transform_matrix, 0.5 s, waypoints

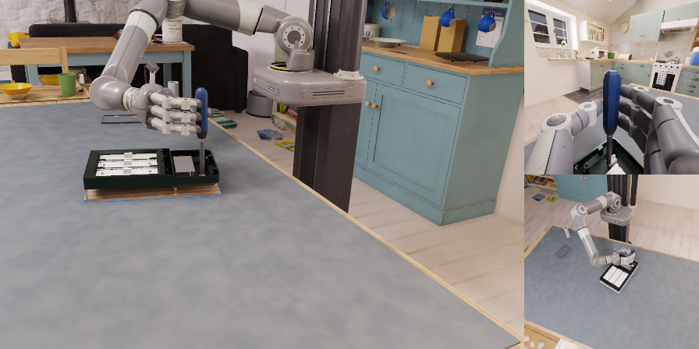R 473 332 188, -61 79 -2, 79 61 -1, 21, tips 0 -24 176, 30 20 178, 0 20 178, -30 21 178. Base. Camera 809 1403 490, -40 -84 -37, -91 41 5
matrix: -0.009 0.794 -0.608 0.473 0.022 0.609 0.793 0.332 1.000 -0.007 -0.023 0.188; gripper: 0.021; thumb: 0.000 -0.024 0.176; index: 0.030 0.020 0.178; middle: 0.000 0.020 0.178; ring: -0.030 0.021 0.178
base: 0.000 0.000 0.000

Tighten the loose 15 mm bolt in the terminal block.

matrix: -0.012 0.793 -0.609 0.473 0.031 0.609 0.793 0.331 0.999 -0.010 -0.032 0.182; gripper: 0.006; thumb: 0.000 -0.005 0.168; index: 0.030 0.010 0.175; middle: 0.000 0.006 0.173; ring: -0.030 0.009 0.174
